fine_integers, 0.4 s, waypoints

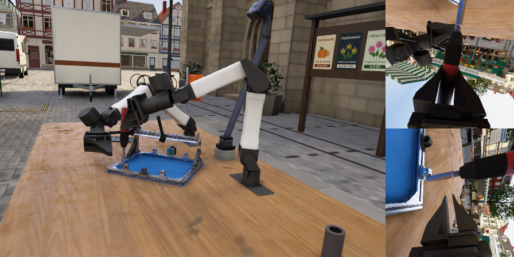R 527 66 83, 7 95 -31, 3 31 95, 13. L 479 92 183, 83 -43 -36, 45 89 -2, 31. Camera 655 1112 408, -39 -90 -21, -92 39 5
52716,6612,8303,1028,25084,18178,1342,47909,9152,18327,4384,19044,-3304,3101

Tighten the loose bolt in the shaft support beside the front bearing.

52762,6574,8345,1037,25075,18175,1344,47766,9254,17825,4388,19027,-3301,2113
